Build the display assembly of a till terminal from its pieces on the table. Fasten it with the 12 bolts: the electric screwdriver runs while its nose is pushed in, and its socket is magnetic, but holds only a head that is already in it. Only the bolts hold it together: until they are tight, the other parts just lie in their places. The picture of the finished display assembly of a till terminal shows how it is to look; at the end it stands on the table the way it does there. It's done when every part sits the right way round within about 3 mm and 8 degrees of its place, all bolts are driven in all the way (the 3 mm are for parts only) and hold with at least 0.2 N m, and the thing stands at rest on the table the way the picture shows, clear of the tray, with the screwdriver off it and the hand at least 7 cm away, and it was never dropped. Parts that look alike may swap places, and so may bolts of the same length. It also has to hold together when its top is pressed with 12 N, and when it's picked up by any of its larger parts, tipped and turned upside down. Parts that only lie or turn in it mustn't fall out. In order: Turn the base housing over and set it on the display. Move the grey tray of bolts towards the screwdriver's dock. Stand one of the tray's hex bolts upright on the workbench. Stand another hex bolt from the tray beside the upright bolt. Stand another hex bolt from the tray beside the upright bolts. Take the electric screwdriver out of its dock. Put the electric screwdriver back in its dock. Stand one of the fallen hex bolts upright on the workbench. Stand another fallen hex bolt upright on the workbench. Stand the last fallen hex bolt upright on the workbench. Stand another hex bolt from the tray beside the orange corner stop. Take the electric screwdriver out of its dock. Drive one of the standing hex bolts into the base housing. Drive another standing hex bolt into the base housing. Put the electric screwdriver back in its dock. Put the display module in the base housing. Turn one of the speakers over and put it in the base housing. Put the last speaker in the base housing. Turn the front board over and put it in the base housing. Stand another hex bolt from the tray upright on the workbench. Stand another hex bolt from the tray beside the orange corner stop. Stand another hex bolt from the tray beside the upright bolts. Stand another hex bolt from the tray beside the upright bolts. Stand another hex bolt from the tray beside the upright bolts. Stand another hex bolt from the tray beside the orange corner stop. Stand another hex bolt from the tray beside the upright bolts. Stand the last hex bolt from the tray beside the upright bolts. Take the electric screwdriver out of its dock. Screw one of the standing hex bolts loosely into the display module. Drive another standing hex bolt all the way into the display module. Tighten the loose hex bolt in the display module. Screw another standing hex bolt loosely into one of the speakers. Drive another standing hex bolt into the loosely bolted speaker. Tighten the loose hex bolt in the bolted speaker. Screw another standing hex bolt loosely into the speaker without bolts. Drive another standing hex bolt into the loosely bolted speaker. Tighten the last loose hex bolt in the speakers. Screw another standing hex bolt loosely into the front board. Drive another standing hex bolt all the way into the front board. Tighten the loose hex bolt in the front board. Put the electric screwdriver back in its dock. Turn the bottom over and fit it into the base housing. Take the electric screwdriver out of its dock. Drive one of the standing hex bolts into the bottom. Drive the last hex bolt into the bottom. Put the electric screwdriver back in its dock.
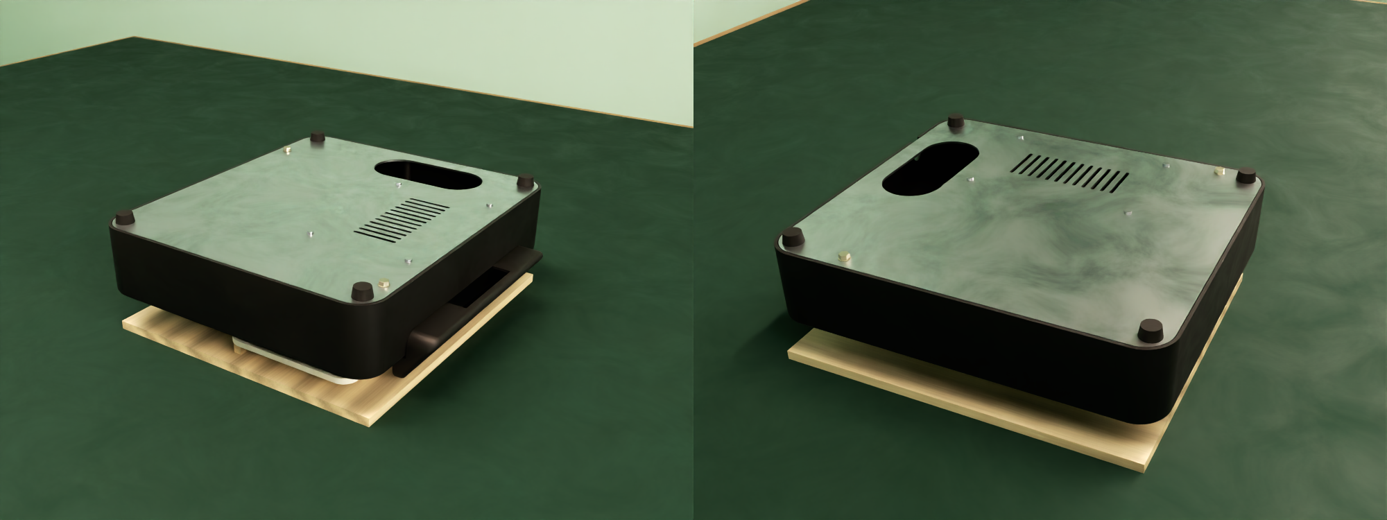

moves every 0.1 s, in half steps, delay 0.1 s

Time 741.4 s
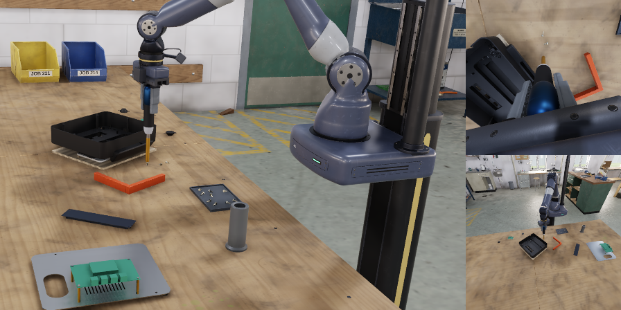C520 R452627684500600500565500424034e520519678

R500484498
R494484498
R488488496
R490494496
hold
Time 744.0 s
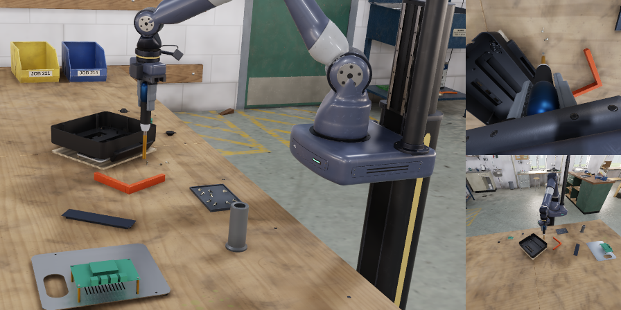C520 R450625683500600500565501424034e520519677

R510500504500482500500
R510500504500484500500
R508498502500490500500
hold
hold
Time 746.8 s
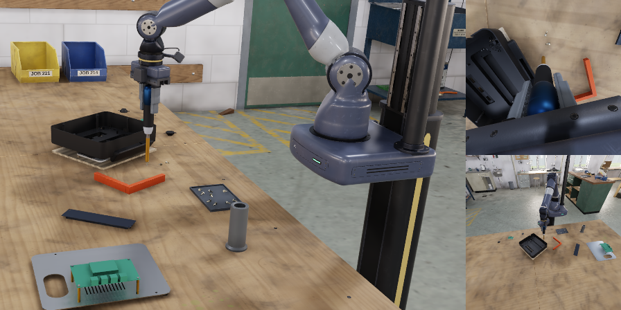C520 R451627684500600500574500433034e520519678

hold
hold
hold
hold
hold
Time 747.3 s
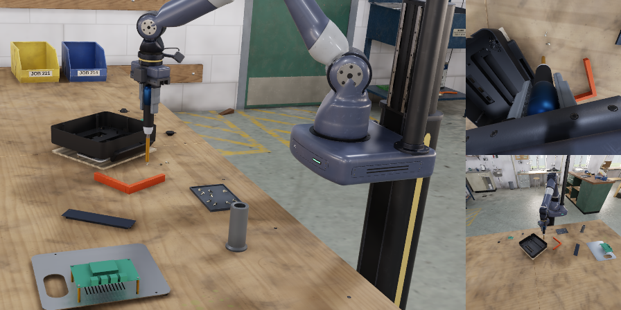C520 R451627684500600500574500433034e520519678

hold
hold
hold
hold
hold
hold
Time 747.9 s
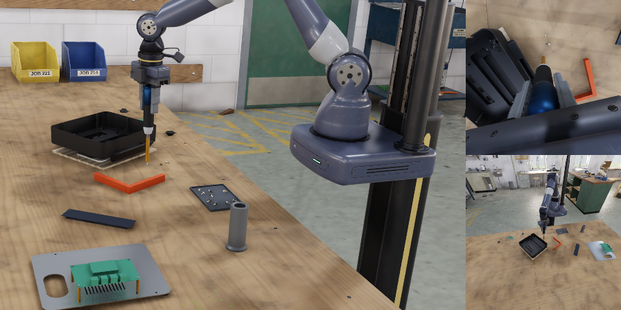C520 R451627684500600500574500433034e520519678

hold
hold
R500498500
hold
R502496500
R502494500500498500500
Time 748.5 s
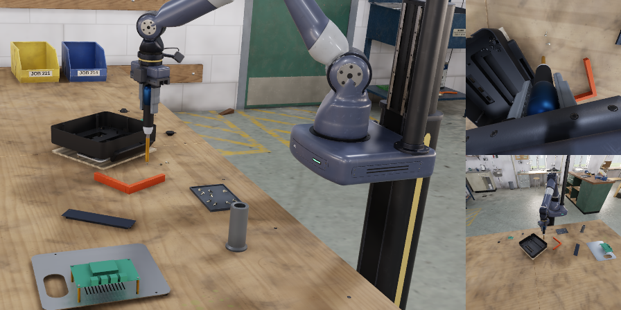C520 R451627684500600500574500433034e520520678

R502492500500486500500
R502492500500474500500
R502494500500480500500
hold
R502498500
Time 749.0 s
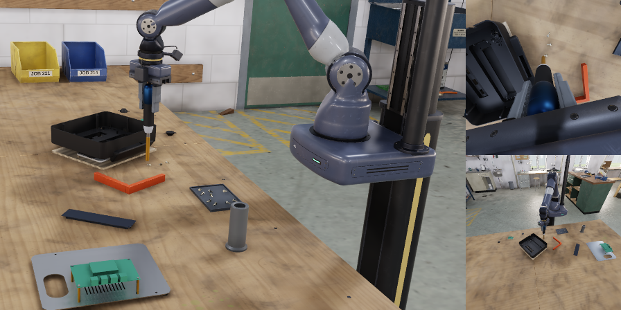C520 R451627684500600500582500443034e520519678

R502500502
R502500500
R502500500
R502500500
hold
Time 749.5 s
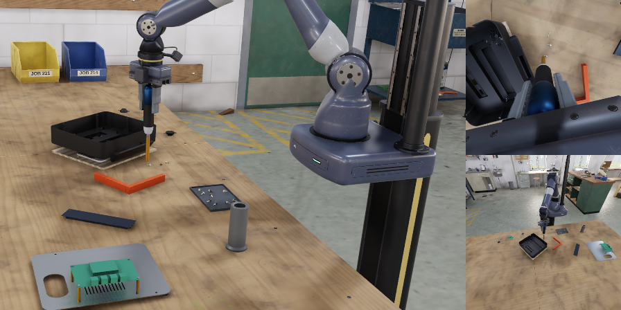C520 R451627684500600500582500443034e520519678

R500498500
hold
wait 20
R502498502
hold
R504490500
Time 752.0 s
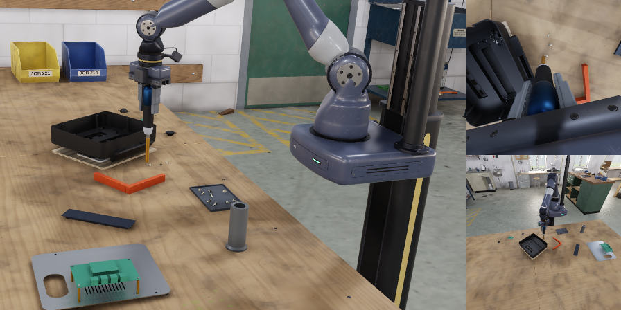C520 R451628684500600500582500443034e519520678

R504476500
R502452500
R500434500
R502428498
R502440498
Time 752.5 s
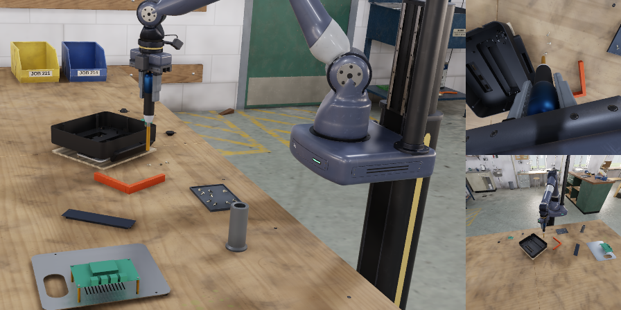C520 R451617684500600500582500443034e523516678

R502468500
hold
hold
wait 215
R502496498
R506492492500498500500
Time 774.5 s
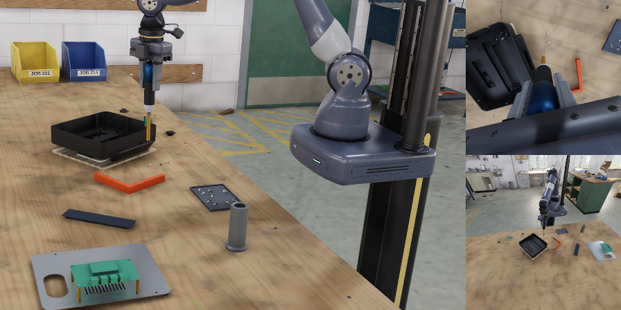C520 R451612684500600500582500443034e526514677

R512490482500496500500
R525486465500490500500
R535484445500486500500
R544484427498482500500
R548484417498478500500
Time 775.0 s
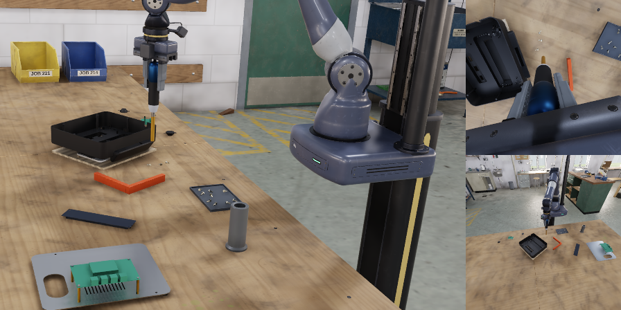C520 R456609676500600501586500449034e530511674

R554484411500478500500
R554484411500478500500
R552484411500478500500
R548484413498478500500
R548484413498478500500
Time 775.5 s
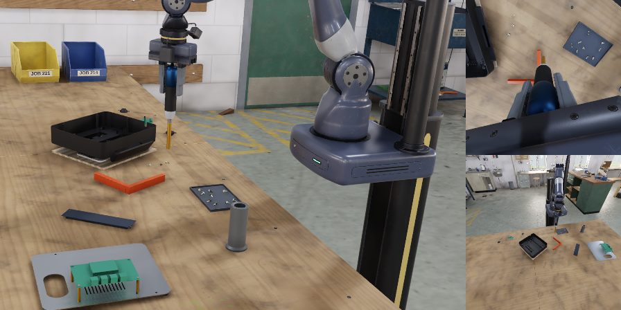C520 R470606652500600501595500468034e542505665

R548486411500476500500
R550490411500476500500
R550492413498478500500
R552490411498478498500
R552486411500478498500
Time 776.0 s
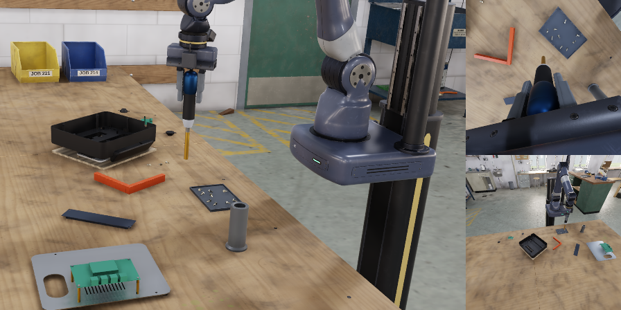C520 R483603627499600500599501490034e550502658

R552484411500478500500
R550484413498478500500
R548484413498478500500
R548486413498478500500
R548486413498478500500
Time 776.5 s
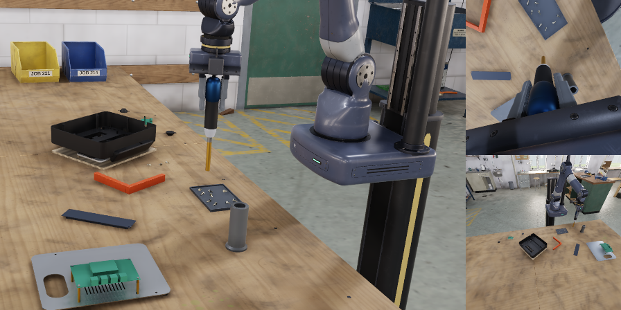C520 R497600603500600500599500511034e555502650

R548486415500478500500
R550486415500478500500
R548488419498478498500
R542490429498482498500
R533492443498486500500
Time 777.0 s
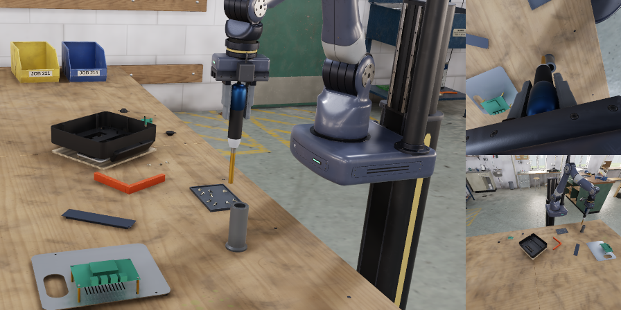C520 R509597581500600501595500530034e557505640

R521494464498490500500
R510496482500494500500
R504498494
hold
hold
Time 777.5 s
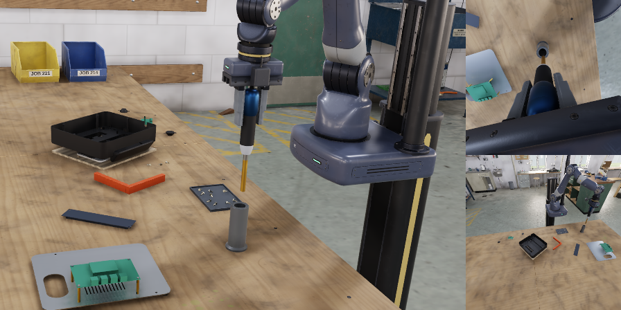C520 R515597569500600500592500539034e558507635

hold
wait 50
R500500504
R500506504
R500516506
R498528508
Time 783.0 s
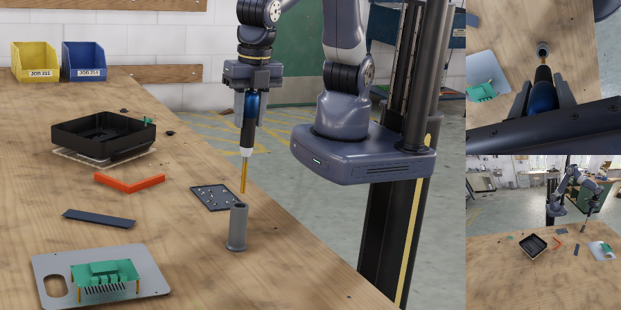C520 R515598569500600500592500539034e557507635

R496540508
R498550506
R500556504
R500558504
R498558502
